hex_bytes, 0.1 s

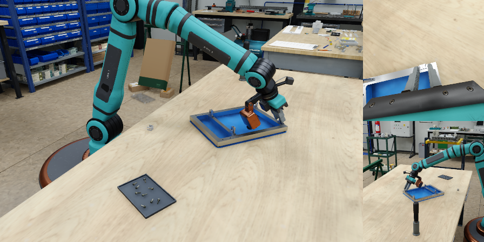R 384 467 980, 50 85 20, 36 0 -93, 22. Base. Camera 518, 0 44 90, 100 0 0

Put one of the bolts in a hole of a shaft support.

8398007A4800800800CC5800800800
